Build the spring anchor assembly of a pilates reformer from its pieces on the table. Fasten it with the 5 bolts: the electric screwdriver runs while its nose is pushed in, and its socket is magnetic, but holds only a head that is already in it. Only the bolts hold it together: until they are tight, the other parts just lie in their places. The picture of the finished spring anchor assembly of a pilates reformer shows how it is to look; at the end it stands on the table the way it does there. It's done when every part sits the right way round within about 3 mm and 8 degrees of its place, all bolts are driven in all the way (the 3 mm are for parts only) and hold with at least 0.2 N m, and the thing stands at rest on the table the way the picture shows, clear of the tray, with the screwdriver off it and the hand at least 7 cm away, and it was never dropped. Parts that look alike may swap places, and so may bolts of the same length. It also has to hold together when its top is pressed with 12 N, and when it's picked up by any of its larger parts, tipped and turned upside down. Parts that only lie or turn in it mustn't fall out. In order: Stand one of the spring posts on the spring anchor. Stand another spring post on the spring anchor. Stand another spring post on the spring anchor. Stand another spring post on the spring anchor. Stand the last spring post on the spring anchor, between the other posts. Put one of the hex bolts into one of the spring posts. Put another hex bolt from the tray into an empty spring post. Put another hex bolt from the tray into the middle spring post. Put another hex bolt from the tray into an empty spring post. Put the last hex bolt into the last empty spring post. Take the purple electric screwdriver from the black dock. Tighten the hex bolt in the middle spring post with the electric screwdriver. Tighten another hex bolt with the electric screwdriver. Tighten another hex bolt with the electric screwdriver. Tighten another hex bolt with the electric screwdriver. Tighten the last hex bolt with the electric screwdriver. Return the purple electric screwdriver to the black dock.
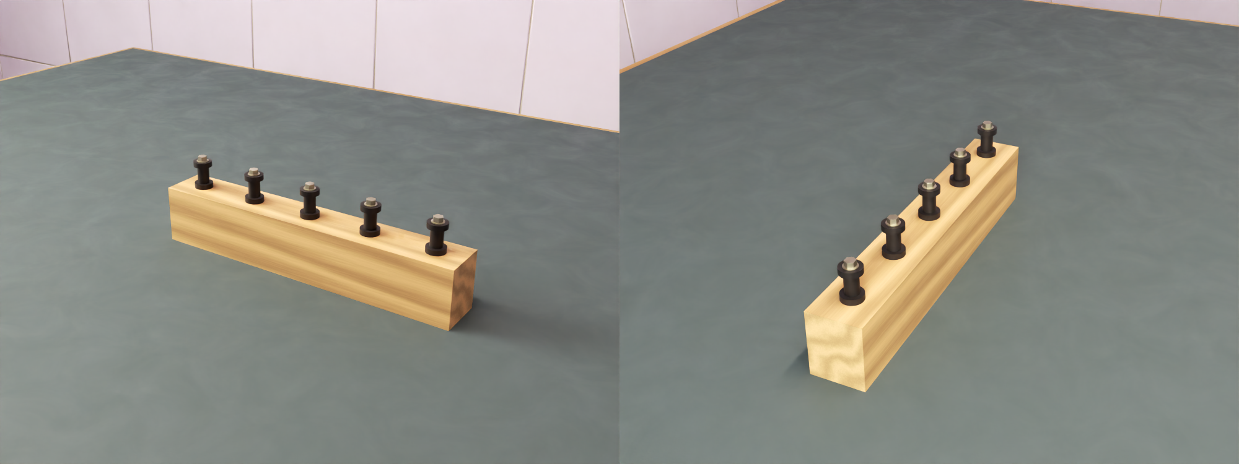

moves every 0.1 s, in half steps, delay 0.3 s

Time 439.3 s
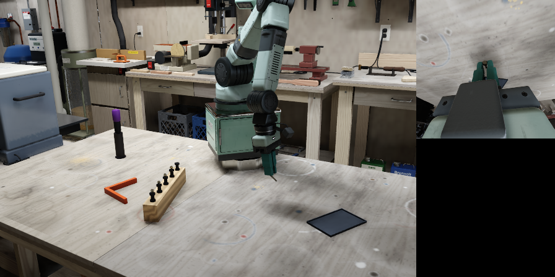C518 R544630555509599494561499579011e554498590

R400492555526514524500
R403492556526510524500e529544475
R401492560529508525500
R397490562528508523500
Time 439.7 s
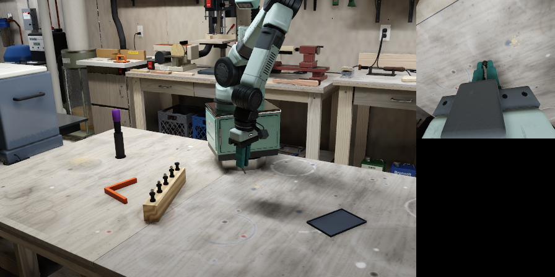C518 R521627567492599511571498570011e560501591

R398490559528506523500
R399490556530502522500
R404492553530500522500
R412498551527500521500
